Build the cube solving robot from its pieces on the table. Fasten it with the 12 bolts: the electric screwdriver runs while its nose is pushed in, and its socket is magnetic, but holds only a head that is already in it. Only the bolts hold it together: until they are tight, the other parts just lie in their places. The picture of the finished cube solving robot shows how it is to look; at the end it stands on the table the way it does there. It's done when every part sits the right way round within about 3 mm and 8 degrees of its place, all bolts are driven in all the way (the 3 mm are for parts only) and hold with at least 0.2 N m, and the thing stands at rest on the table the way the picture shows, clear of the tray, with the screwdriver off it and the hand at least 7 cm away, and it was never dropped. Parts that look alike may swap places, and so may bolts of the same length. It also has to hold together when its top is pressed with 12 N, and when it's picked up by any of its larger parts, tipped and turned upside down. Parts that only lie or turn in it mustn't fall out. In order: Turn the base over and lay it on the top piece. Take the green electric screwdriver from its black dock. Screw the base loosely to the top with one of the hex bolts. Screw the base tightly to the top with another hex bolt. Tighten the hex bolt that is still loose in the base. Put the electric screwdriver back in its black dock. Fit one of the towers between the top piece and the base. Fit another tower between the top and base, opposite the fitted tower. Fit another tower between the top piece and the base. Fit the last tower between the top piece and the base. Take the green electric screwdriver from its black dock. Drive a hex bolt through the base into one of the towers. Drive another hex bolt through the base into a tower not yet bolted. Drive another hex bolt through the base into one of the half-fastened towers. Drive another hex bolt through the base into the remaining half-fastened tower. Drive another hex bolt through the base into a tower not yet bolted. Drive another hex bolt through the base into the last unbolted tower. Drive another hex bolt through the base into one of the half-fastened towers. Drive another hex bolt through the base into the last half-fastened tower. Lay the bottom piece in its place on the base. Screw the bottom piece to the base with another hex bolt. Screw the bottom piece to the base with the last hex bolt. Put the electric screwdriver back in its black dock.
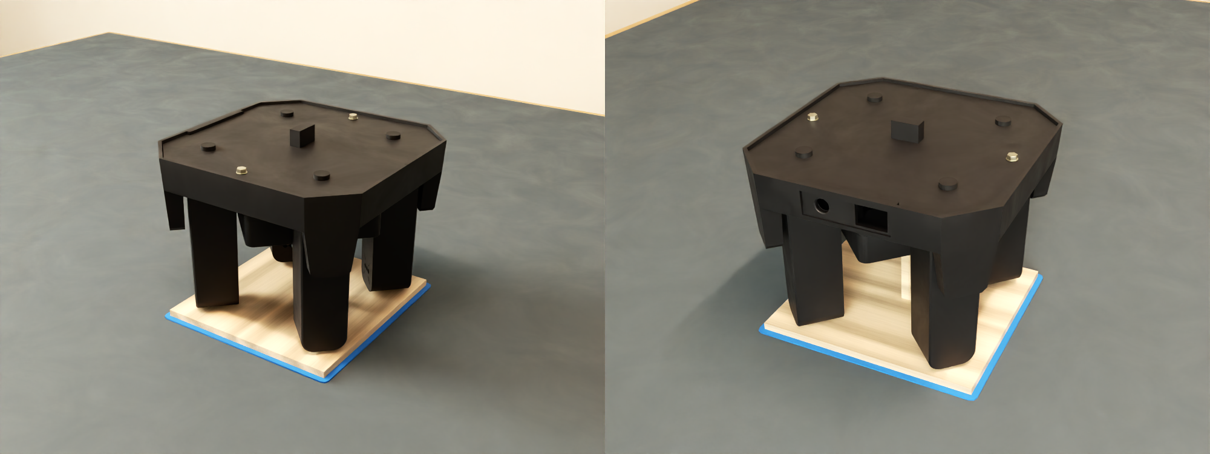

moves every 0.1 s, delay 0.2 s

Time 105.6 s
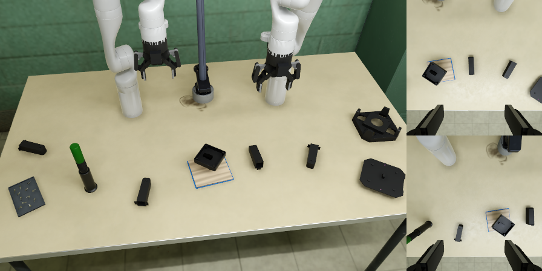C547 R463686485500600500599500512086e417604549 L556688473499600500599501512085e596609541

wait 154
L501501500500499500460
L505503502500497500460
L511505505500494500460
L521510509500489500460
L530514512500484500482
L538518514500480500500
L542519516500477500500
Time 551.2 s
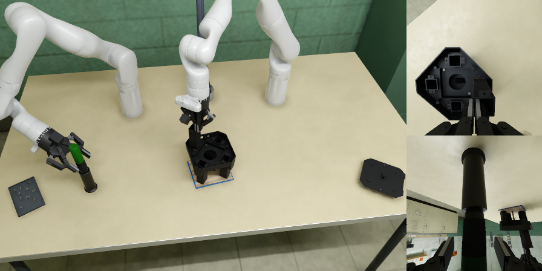C547 R396742442580550466540499592053e370637489 L495728469499600499413500548002e535622533

R500500500500500500490
R500500500500500500490
R500500500500500500490
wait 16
R500499500 L500501500
R500496500 L500504500
R500489500 L500508500
R499479500 L500512500
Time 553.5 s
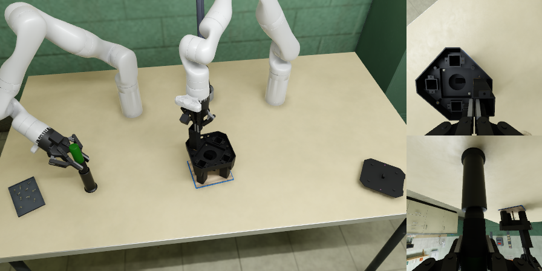C547 R396742442580550466540498592031e370637489 L495728469499600499413500548002e535622533

R499471499 L500515500
R499465498 L501519500
R500462499 L501522500
R500462500 L500524500
R501464501e516485513 L499523500500500500500
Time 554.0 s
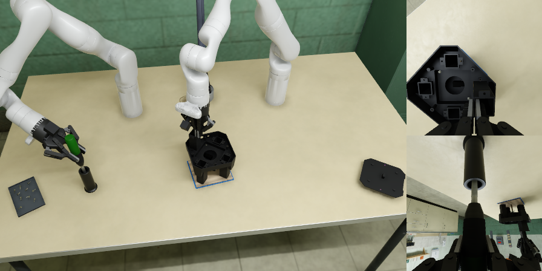C547 R396729441580550466540498591031e375630495 L495736469499600499413500548002e534624531

R505466502500498500500 L500522500
R512471503501497502500 L500520500
R523479506501495504500 L500517499
R534487510502492506500 L499511498
R544495513502490508500 L500508499
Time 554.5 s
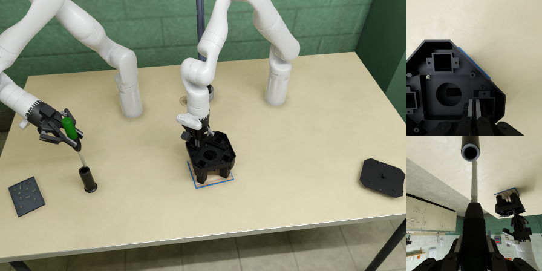C547 R400712443579552469538499593031e384621503 L495748469500600500412500548002e530628528

R551499515503488509500 L500505499
R553500517502488510500 L500503499
R552498517502488510500 L500502499
R548498515501489510500
R548499513501488510500 L500501499500500500514
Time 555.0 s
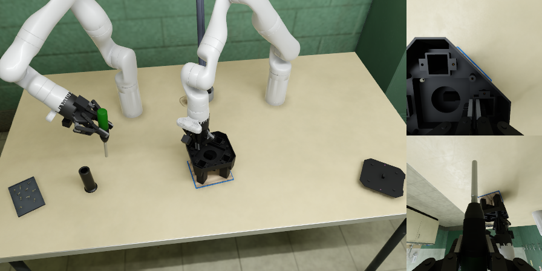C547 R425710451575565486519499598031e401613512 L495751469499600500413500549002e529629526

R549499513500488510500 L500501499500500500504
R550500514500488510500
R546500514499490509500
R539500512499491507500
R527499508499494505500
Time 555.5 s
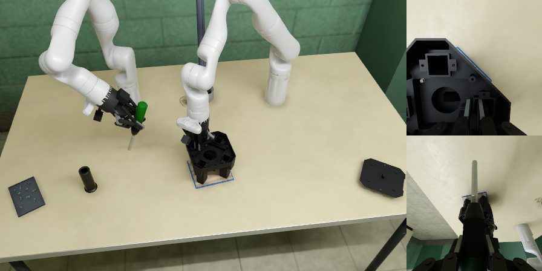C547 R451710459563577502497500600031e414608522 L495751469499600500413499549010e529629526

R516499504500496503500
R507499502
hold
R500500500500500500500
R499499499
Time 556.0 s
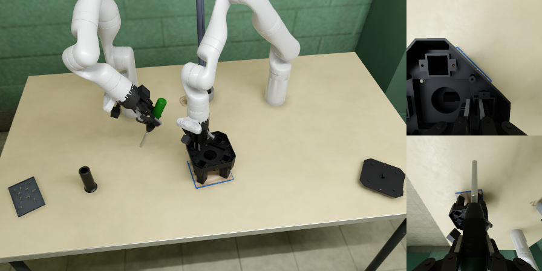C547 R462711463557582506489500599031e417607526 L495751469499600500413500549010e529629526

hold
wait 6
L500499500
L500495500
L500489500
L500482500
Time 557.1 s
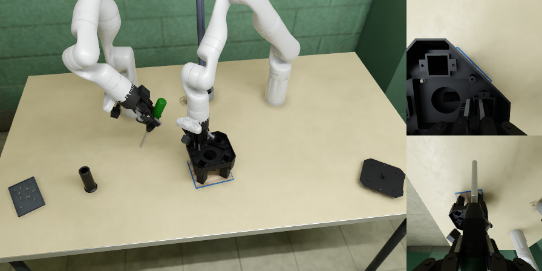C547 R462711462557582506489500599031e417607526 L495751469499600500413500549010e529629526

L500479501
L500477501
L500477500
L500482499e502496506
L500488500
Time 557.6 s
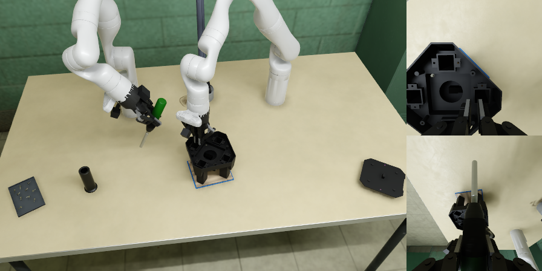C547 R462711462557582506489500599031e417607526 L495742469499600500413500548010e532626529

L500494501
hold
hold
hold
hold
hold
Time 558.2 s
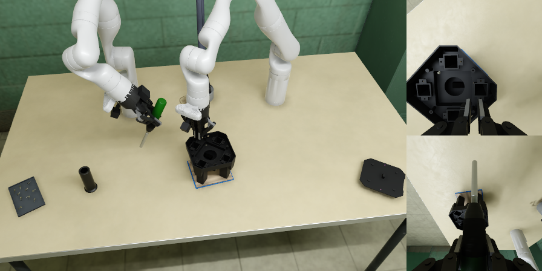C547 R462711462557582506489500599031e417607526 L495737469499600500413500549010e533624531

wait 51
L500499500500500500540
L502497502500497500500
L504494505501494499500
L507488509502487499500
L510482513504480499500
L512475516505475499500e504493513
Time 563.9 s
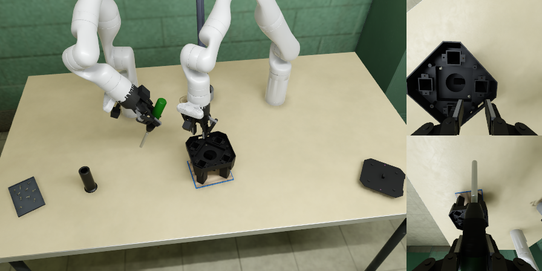C547 R462711462557582506489500599031e417607526 L497735471500600501410500543044e533624531

L511472517506473498500
L508469517506471499500
L505466513506471500500
L502464511507471500500
L498465508507472500500
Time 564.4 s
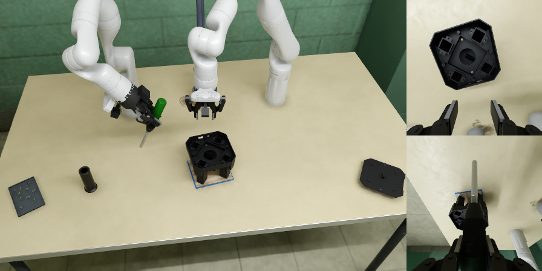C547 R462711462557582506489500599031e417607526 L502720479498599510400499495050e537620538

L495466505506473501500
L492467503505474502500
L488469499505474503500
L484472495505474503500e496503497
L483474492505474503500
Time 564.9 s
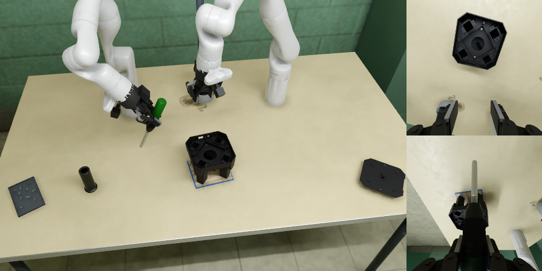C547 R462711462557582506489500599031e417607526 L499701483488598517416499446050e541617540

L481477491504475504500
L481480489504475504500
L479482487503475505500
L478484484502474505500
L476485483502474505500
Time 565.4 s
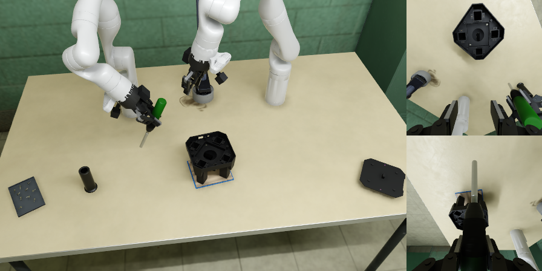C547 R462711462557582506489500599031e417607526 L490688478474595515450500413050e540618539

L475489481502474505500
L473493479501474506500
L474497481500477505500
L479501485500482504500e489504506
L484504490500488503500
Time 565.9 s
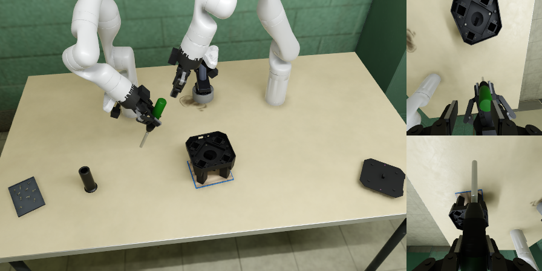C547 R462711462557582506489500599031e417607526 L477682468461592502497501400050e537619538

L491507494499494502500
L495505499499498501500
L499502500
hold
L500500500
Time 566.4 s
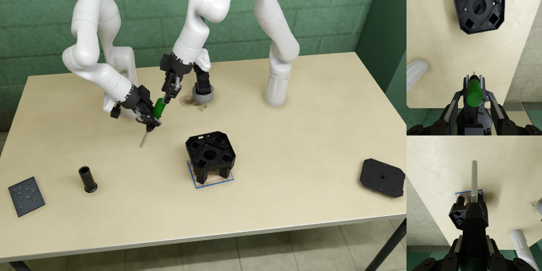C547 R462711462557582506489500599031e417607526 L471685464459591496512501401050e533621540

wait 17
L499501500
L498504500
L496508500
L495512500
L493516500
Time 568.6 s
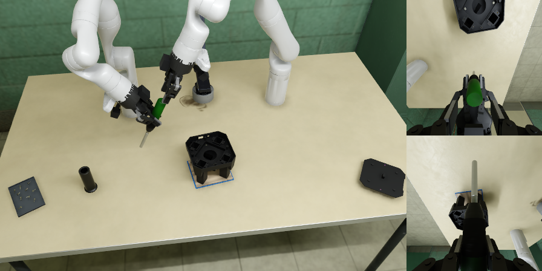C547 R462711462557582506489500599031e417607526 L470685464458591495512500401050e533621540

L492518499
L492517500
L494515499
L495513500
L496509500
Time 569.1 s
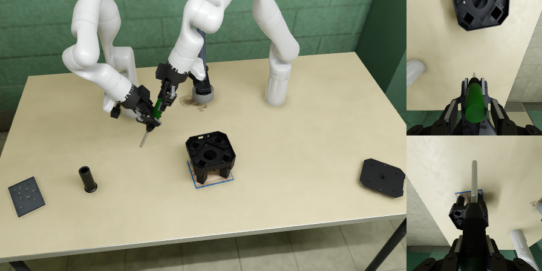C547 R462711462557582506489500599031e417607526 L466693464458591496512500401050e530623540

L498504500
L499501500
hold
hold
L500499500501500500460
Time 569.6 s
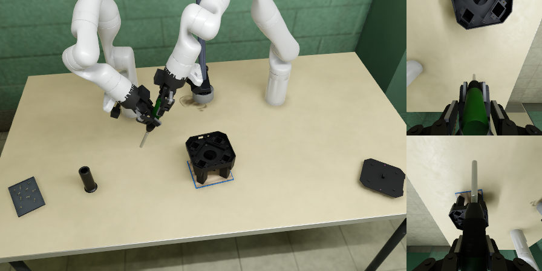C547 R462711462557582506489500599031e417607526 L465697463458591495512500401050e529624540

L500499500501500500460
L500500499500500500460
L500501500500500500460
L500501501500500500490
R500499500 L500501501500500500490
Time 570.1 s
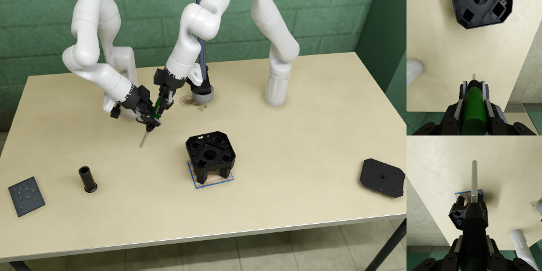C547 R462711462557582506489500599031e417607526 L465697463458591496512501401031e529624539

L500500501500500500490
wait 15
R500499499500500500525
hold
hold
R500501502
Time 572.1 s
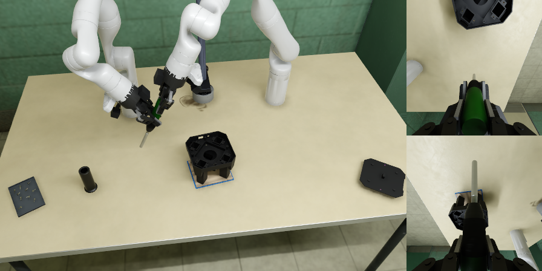C547 R462711462557582506488501599031e417607526 L465697463458591495512501401031e529624540

hold
L500498499500500500500
hold
R498498500
R496495500
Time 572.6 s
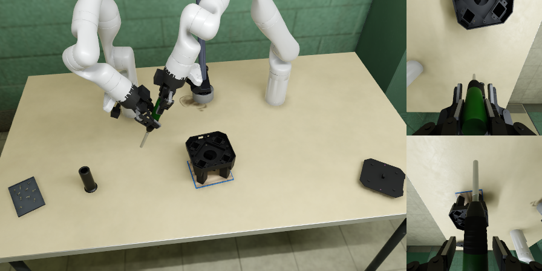C547 R462711462557582506488501599056e417607526 L465697464459591496512501401031e528624540

R491489499
R488484498
R486480498
R487480499
R490484499
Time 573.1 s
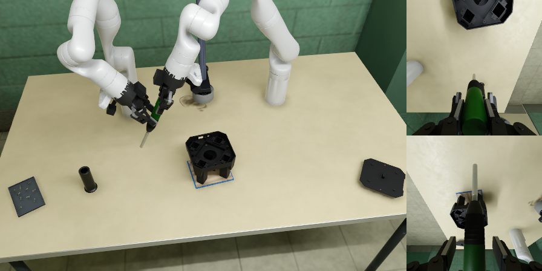C547 R458706462557582506489501599056e417606528 L465697463459591496512501401031e528624539

R494491500
R497497500
R499499500
hold
hold
